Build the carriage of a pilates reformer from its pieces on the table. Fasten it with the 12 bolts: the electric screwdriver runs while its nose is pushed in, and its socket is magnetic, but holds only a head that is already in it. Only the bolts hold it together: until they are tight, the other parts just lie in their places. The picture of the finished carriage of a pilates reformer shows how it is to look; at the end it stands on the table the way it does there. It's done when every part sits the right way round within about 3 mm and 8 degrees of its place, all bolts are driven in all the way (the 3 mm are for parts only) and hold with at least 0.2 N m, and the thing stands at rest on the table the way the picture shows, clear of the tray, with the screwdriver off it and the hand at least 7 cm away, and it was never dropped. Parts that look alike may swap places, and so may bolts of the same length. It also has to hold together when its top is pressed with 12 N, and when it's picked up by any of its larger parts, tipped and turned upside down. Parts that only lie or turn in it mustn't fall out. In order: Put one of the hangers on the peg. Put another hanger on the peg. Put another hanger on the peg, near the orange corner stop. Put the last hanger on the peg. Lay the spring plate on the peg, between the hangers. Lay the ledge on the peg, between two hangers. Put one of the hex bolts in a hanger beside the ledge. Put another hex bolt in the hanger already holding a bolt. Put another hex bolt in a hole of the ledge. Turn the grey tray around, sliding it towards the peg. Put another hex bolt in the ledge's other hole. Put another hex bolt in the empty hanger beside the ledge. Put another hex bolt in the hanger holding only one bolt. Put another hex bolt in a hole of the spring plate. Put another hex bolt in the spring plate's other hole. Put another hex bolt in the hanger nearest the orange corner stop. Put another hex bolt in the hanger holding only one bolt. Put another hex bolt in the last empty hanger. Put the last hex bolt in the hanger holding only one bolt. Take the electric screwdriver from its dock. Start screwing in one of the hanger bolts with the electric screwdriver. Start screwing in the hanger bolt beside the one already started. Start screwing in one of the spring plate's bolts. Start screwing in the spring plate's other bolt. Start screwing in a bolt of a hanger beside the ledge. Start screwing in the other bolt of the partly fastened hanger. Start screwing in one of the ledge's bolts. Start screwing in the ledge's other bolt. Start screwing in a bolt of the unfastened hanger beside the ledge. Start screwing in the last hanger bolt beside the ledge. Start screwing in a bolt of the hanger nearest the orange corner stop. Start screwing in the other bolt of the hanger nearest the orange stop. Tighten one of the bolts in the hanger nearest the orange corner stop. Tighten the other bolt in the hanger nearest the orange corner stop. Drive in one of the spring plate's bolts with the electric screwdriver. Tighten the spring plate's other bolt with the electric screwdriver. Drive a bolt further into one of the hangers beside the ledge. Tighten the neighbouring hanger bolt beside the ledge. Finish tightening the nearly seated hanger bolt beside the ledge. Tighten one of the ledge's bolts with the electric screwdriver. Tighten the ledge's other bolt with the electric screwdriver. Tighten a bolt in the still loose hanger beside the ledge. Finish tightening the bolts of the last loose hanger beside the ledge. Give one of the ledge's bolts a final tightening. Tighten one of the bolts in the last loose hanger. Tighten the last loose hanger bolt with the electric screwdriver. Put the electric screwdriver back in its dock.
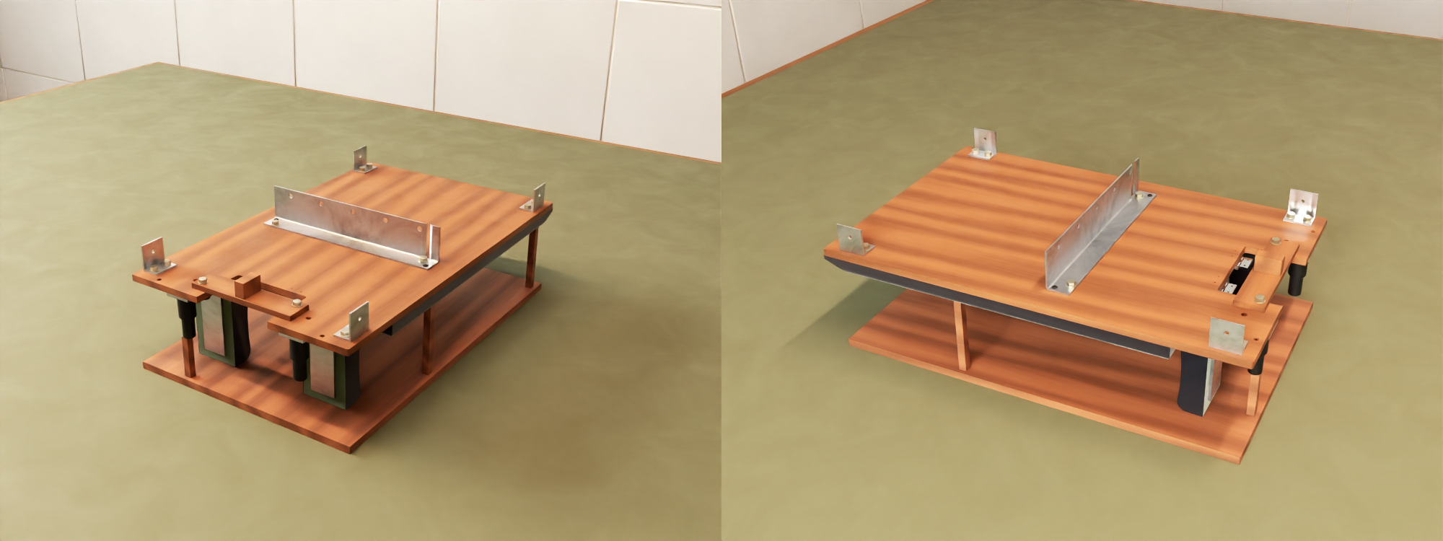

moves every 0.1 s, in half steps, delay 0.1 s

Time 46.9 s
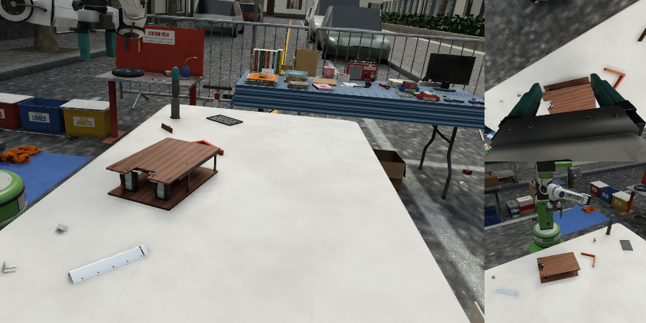C521 R396541557500600500542500591094e401518631

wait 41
R500496500
R500486500
R500472500e500472500
R500460500e498456502
R500448500e498446502
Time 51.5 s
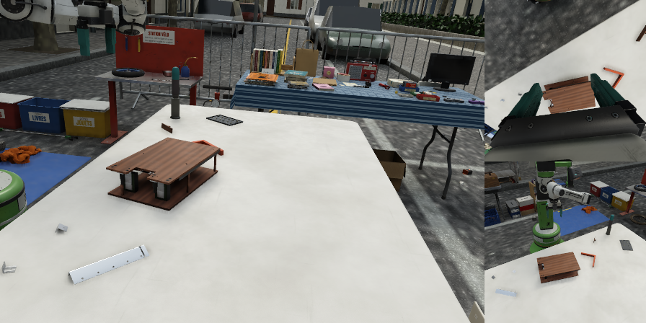C521 R396538557500600500542500591094e401515631

R498442500e498442500
R498436500e498438500
R500436500e498438500
R500438500e496438499
R500496500
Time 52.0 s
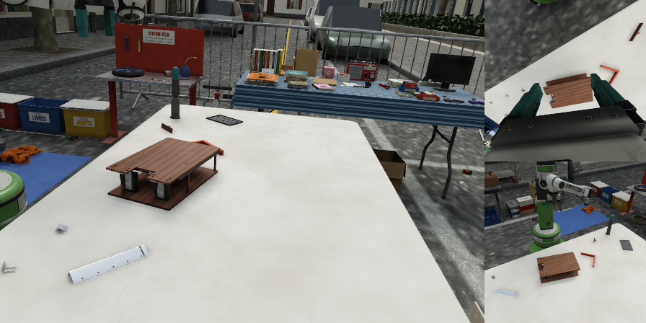C521 R395525557500600500542500591094e402502631

R498494500500500500500
hold
R500498500
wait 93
R501504496
R501514492
R499532482e503506494
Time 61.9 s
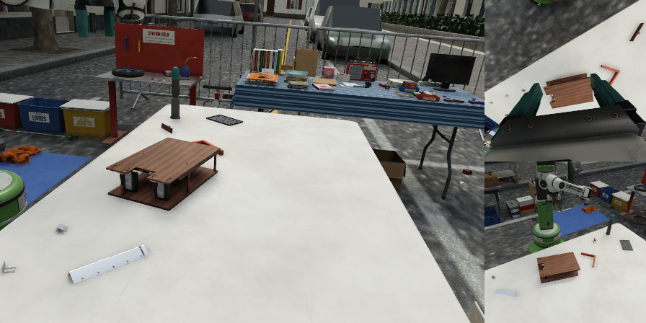C521 R395526556500600500542500591094e402502631

R497550471e503504492
R498560465e506506487
R500568465e506500489
R502570466e506498487
R500570465e509500481
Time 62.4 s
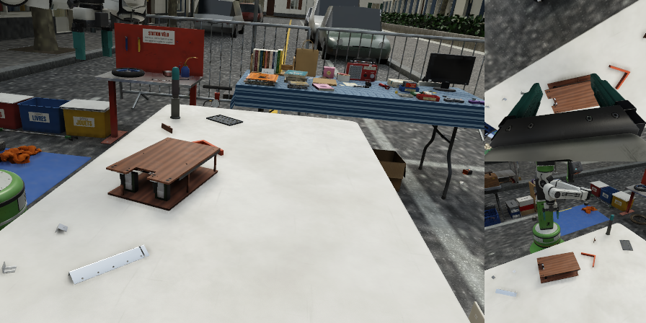C521 R395541548500600500542500591094e403504628

R498572463e510504475
R500572464
R500568465e509526469
R500568467
R501552474
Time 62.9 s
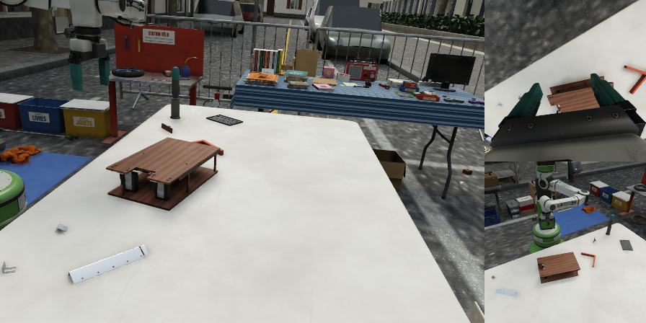C521 R395561539500600500542500591094e406507621

R499538482500500498500
R498522489
R499508496
hold
hold
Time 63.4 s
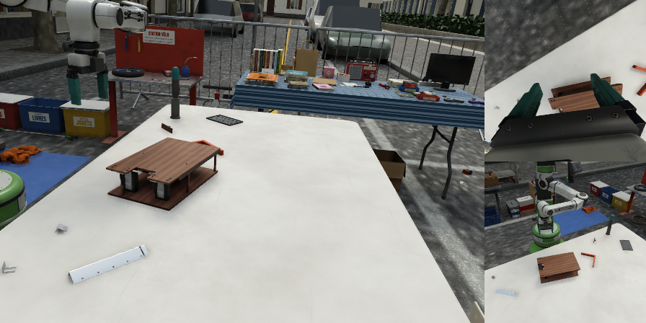C521 R395568535501600500542499591094e407512616

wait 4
Re496524501
Re490546498
Re488550498
hold
hold
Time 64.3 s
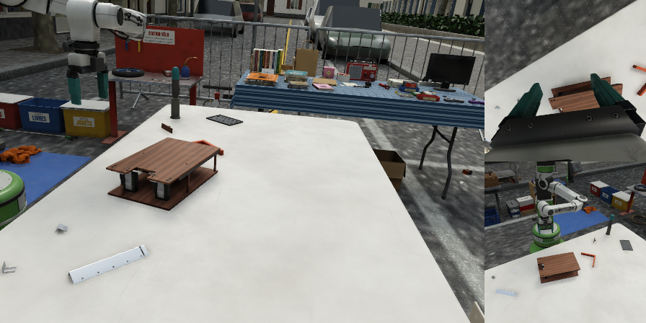C521 R395568535501600500542500591094e405520616

hold
hold
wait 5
R500496500
R500484500
R500466500e498472500
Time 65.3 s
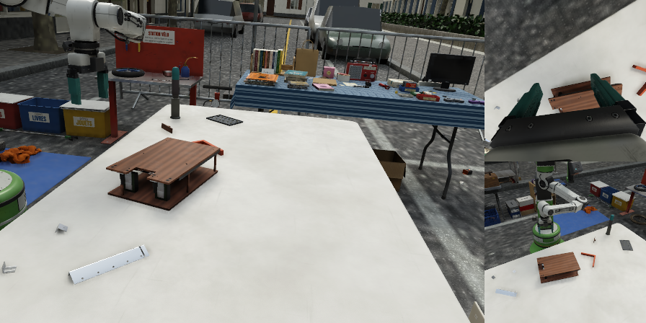C521 R395568535501600500542499591094e405520616

R500454500e498454502
R498448500e496444501
R498448500e496446501
R500452500e494452501
R500464500e494464501
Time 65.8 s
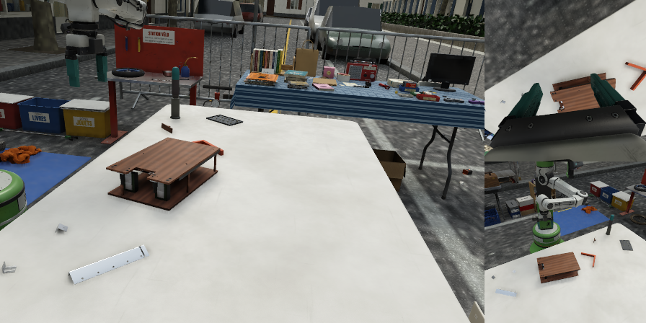C521 R395554535501600500542500591094e405509616

R500482500
hold
hold
hold
hold
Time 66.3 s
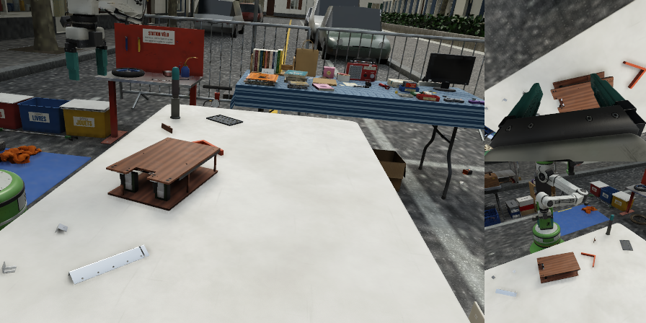C521 R395551535501600500542499591094e405504616

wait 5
B501497501
B504491503
B508484506
B511477509
B514471512
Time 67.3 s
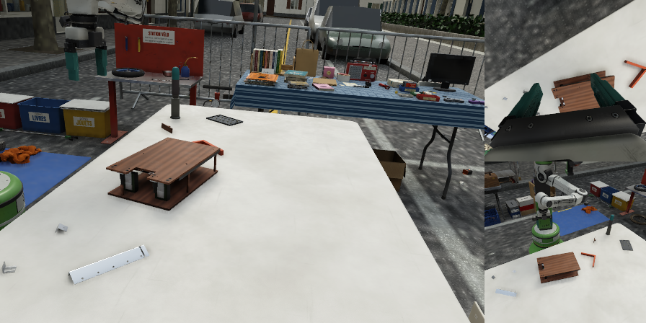C521 R396551533501600500542499591094e405504613

B518465514
B521459516
B523453518
B525448520
B527445522
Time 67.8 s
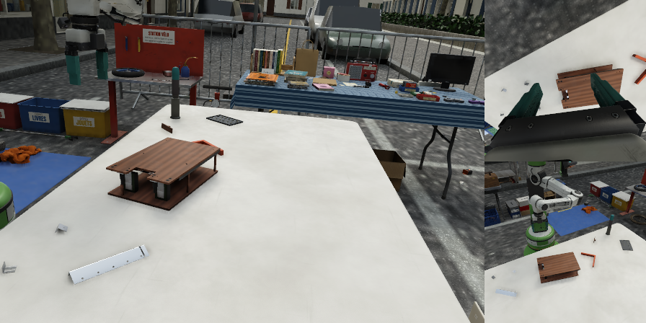C521 R401551520501600500537499593094e406504599

B529442522
B530440523
B531439524
B531438524
B531439524
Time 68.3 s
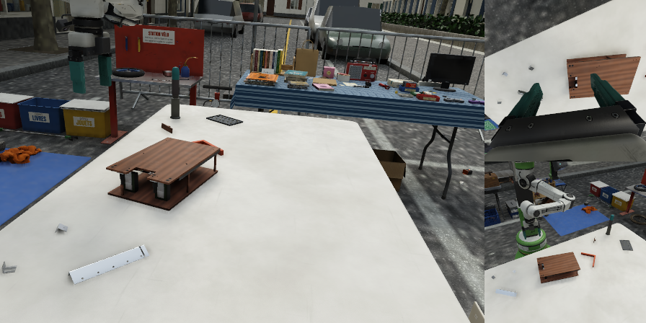C521 R412551495501600500528499596094e410504577

B530440523
B529442523
B527445522
B525449519
B523454518
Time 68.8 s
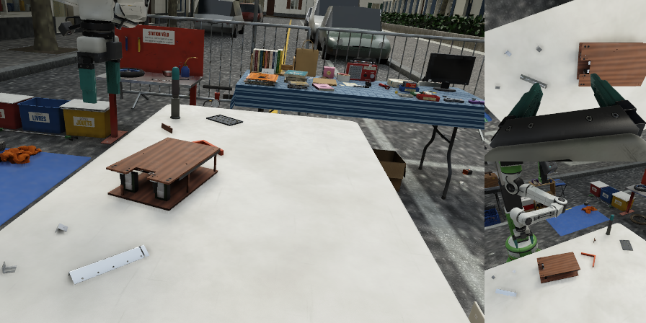C521 R425551474501600501519499598094e415504555

B520459516
B518464514
B515470512
B511478508
B507485505
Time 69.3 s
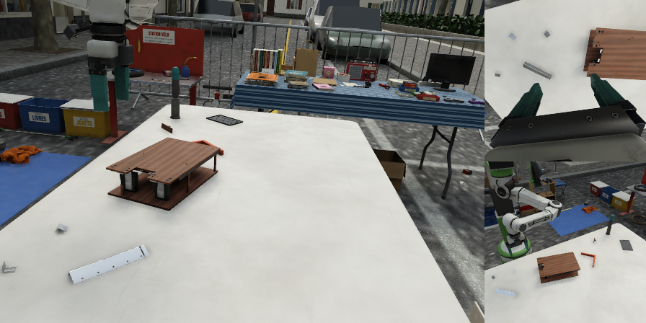C521 R434551461500600501513499599094e420504541

B504492503
hold
hold
hold
hold
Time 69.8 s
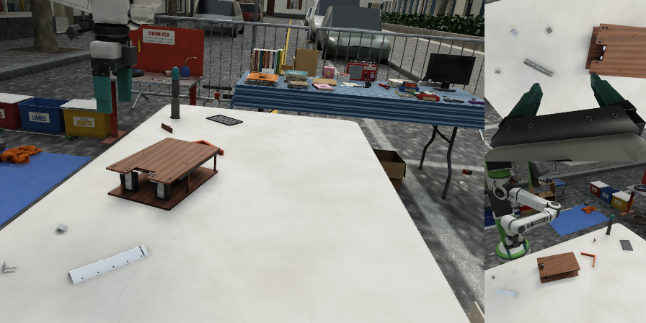C521 R436551458501600501512499599094e421504538

hold
hold
hold
hold
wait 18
R496506499500502500500e502494502
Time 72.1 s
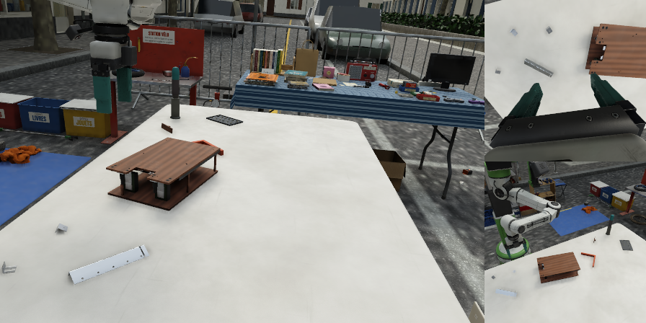C521 R436551458501600501512499599094e421504538

R490518496500508500500e503482505
R479536494500516500500e500490502
R467556492500524500500
R461572491500528500500
R457578489500532500500e493536495
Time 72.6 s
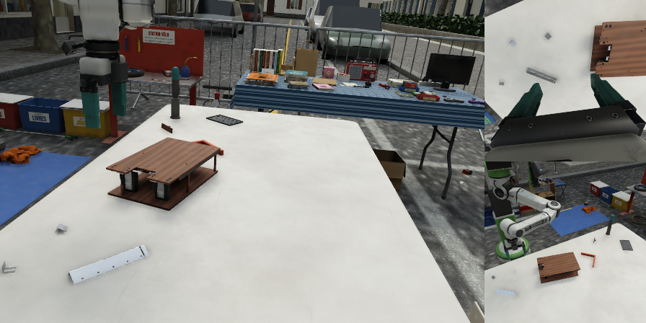C521 R431561457501600501526499597094e420504539

R456580486500534500500
R456582486500534500500
R456580486498534500500e483550491
R454580486498534500500
R456580486500534500500
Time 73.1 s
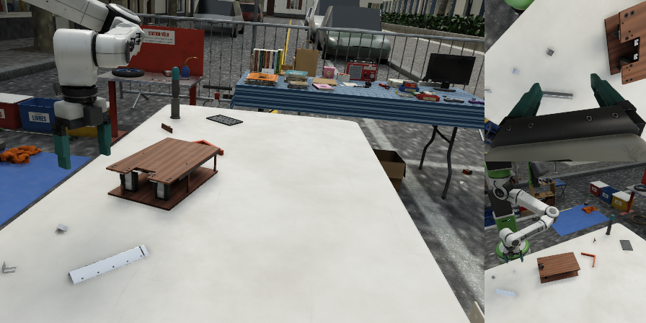C521 R419583454501600500555500584094e418515536

R456580486500534500500
R456578486500534500500
R455574488500532500500
R463562490500526500500
R473544491500518500500
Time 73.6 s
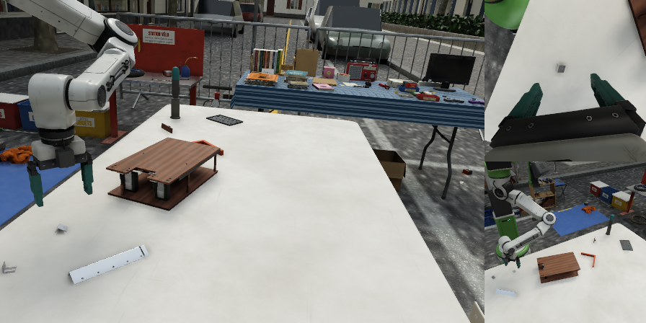C521 R407605450501600500578499563094e416525531

R487526496500510500500
R494510499
hold
hold
hold
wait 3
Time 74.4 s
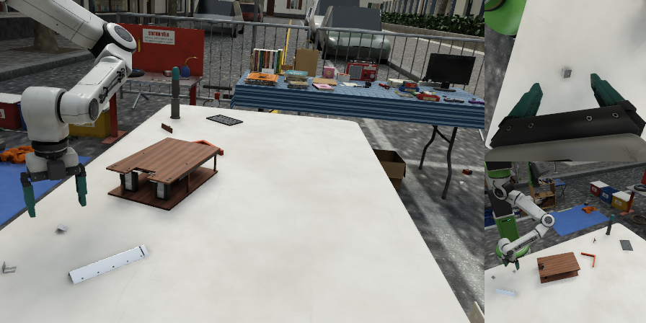C521 R404609449501600500582499558094e416528528

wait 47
R500502500500504502462
R498504500497508506500
R498506500494516511500
R496510499493526517500
R496512499490530521500
R496514501488532522500
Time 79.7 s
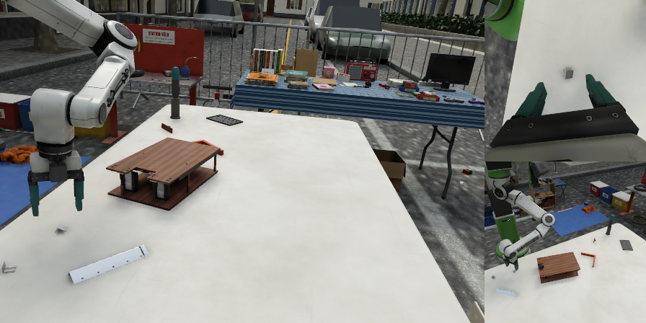C521 R404611449495600497587506550077e416526529

R495512503490530521500
R496508501493522515500
R498504500494512509500e505494497
hold
hold
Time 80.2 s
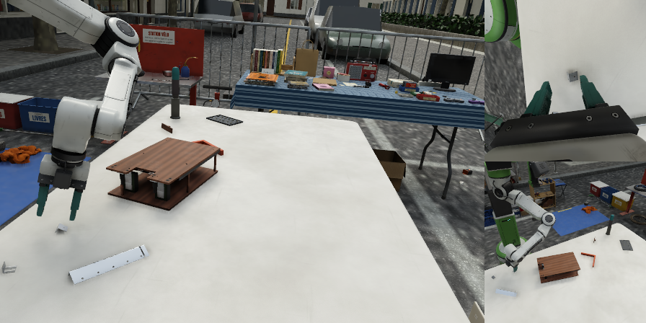C521 R403614450476597493593525525056e417524529

hold
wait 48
R500500500500502500466
R504504501
R510510504
R515516505
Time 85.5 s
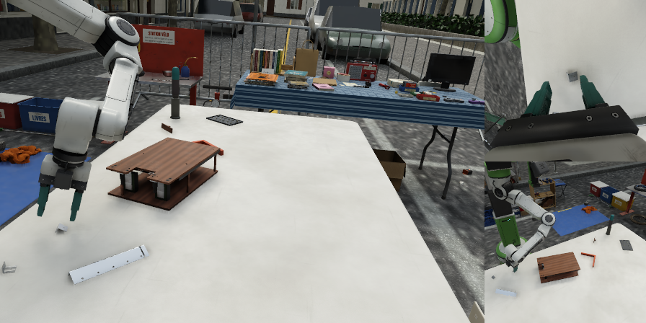C521 R403614450475597493594526524056e418524529

R517520505
R513520504
R508518503
R502512500
R500506500
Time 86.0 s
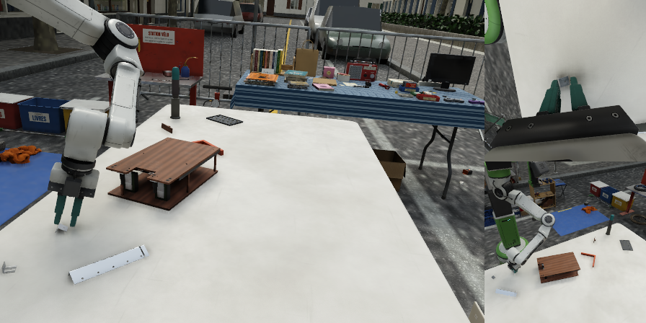C521 R407619451475597493594526524022e417526529

R500502500
hold
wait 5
R500500500
R500504500
R500506500
